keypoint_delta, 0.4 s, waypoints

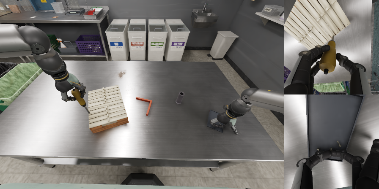R 495 693 328, -1 100 0, 97 1 -26, 0, tips 0 -8 129, 23 102 129, 0 6 131, -23 102 129. L -345 443 382, -8 99 13, -44 8 -89, 30, tips 0 19 143, 23 -13 144, 0 -29 146, -23 -14 145. Base. Camera 697, 0 75 66, 100 0 0

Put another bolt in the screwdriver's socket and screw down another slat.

R501500501500500500500500500t500504496i500492507m500491494r500492507 L500504500505498512492501486t500474488i500505498m500533487r500507497 B500500500
